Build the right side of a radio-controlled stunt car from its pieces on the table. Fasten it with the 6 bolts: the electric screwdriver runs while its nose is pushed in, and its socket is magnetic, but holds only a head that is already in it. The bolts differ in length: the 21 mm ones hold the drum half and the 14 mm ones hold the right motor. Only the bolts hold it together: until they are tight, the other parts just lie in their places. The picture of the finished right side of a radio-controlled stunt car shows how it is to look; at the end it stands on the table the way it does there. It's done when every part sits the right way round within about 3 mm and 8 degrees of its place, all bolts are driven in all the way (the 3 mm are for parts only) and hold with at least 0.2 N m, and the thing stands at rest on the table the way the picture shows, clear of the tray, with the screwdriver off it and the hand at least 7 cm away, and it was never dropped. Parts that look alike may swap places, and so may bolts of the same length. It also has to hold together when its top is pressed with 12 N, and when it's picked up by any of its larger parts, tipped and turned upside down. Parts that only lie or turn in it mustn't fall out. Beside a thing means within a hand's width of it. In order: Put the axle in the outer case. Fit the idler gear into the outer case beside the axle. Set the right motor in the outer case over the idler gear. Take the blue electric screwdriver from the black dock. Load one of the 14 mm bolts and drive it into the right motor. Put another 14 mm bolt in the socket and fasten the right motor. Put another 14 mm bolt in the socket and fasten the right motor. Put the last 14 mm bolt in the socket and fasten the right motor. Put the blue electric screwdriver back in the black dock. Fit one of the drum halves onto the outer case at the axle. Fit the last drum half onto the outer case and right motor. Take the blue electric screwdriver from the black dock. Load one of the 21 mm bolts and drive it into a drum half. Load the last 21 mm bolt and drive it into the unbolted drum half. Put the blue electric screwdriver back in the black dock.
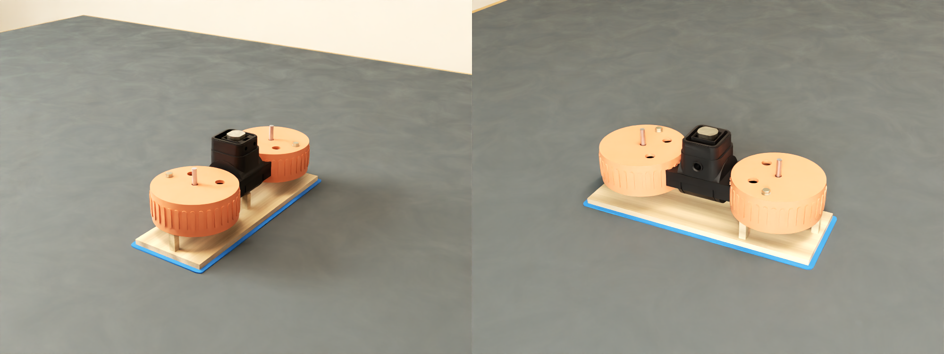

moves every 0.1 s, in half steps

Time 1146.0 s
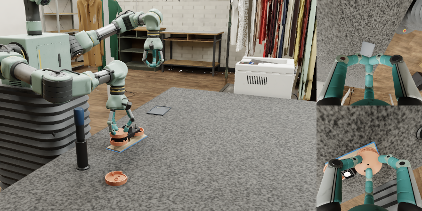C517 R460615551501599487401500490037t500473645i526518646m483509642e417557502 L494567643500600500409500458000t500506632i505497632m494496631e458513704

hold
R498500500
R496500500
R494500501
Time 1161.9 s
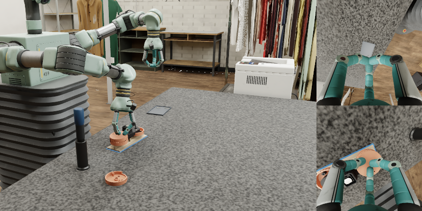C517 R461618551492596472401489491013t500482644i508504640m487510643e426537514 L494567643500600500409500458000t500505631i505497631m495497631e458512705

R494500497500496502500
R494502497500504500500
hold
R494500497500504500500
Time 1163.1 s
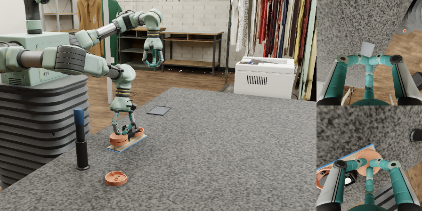C517 R461619551492596473401489489010t500485643i508504640m487509643e426537514 L494567643500600500409500458000t500505631i505497631m495497631e459512704

hold
hold
R496502496498500500500
hold
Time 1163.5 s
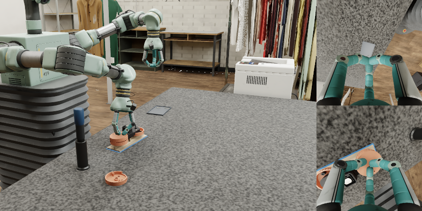C517 R461619551492596473401489491010t500485643i508504640m488509643e426538514 L494567643500600500409500458000t500505631i505497631m495497631e459512704

hold
hold
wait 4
Re506470515
hold
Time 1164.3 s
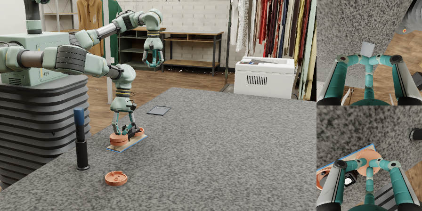C517 R461619551492596472401489490010t500485643i508504640m488509643e426537515 L494567643500600500409500458000t500505631i505497631m495497631e459512704

hold
hold
hold
hold
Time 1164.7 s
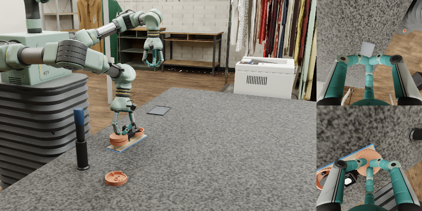C517 R461619551492596472401489490010t500485643i508504640m488509643e427533516 L494567644500600500409500458000t500505631i505497631m495497631e459512705

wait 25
R496502496500500502500
R496500498499500508500
R498498498495498513500
R500498500494498517500
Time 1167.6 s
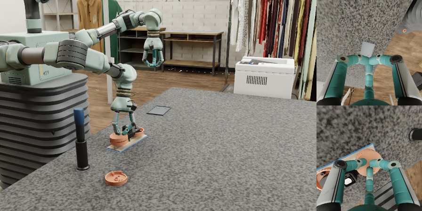C517 R461619551489595472401486490010t500485643i508504640m487509643e427533517 L494567643500600500409500458000t500505631i505497631m495497631e459512705

R500500500494498517500
R500500500495494513500
hold
R496500498498498502500
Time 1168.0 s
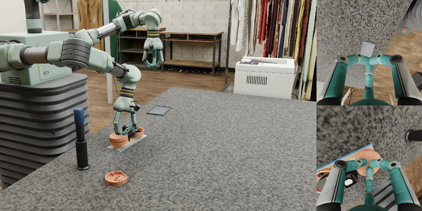C517 R461618551484594469403479488010t500486642i507504640m487509644e429533521 L494567643500600500409500458000t500505631i505497631m495497631e459512705

R496500498500506502500
R496500498500508500500
hold
R494500499500496500500
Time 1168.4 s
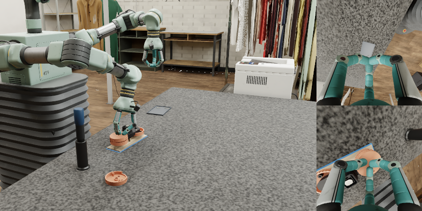C517 R461618551483594469403479491010t500486642i507504640m487509644e429533521 L494567643500600500409500458000t500505631i505497631m495497631e459512705

R496500498500492500500
R496500498500498502500
R496500498500506502500
hold
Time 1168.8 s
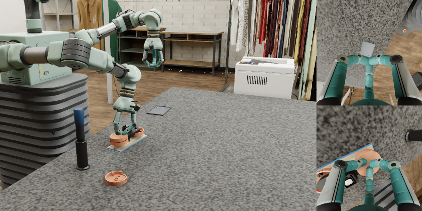C517 R461618551483594469403479490010t500486642i507504640m487509644e429533521 L494567643500600500409500458000t500505631i505497631m495497631e459512705

R496500498500502500500
R496500500500494500500
R494500501500490500500
R496502498500494500500
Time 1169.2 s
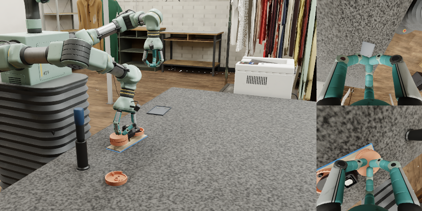C517 R461618551483594469403479489010t500486642i507504640m487509644e429533521 L494567643500600500409500458000t500505631i505497631m495497631e459512705

hold
R496504498500502500500
hold
R496504498500506502500
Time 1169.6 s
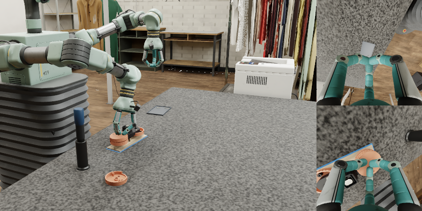C517 R461618551484594469403479489010t500486642i507504640m487509644e429533521 L494567643500600500409500458000t500505631i505497631m495497631e459512705

R496504498500506502500
hold
R496502498498500500500
hold
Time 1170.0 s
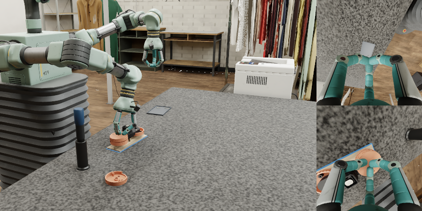C517 R461619551483594470403479491010t500486642i507504640m487510644e429533521 L494567643500600500409500458000t500505631i505497631m495497631e459512705

hold
hold
hold
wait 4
Re504482516
